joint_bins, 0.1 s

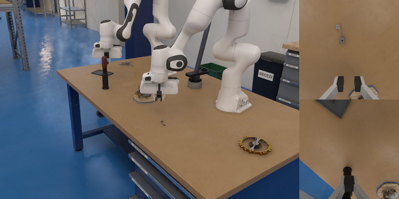R joints 32 -2 -36 153 -2 29 -61, 479 -390 150, 0 0 -100, -85 52 0, 0. L joints -29 11 41 147 -17 25 -99, 490 244 109, 0 -1 -100, 81 -59 0, 20. Camera 1313 1358 713, -52 -76 -40, -83 56 2

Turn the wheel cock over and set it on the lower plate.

128 128 128 128 128 128 128 9 126 132 119 126 126 126 137 75
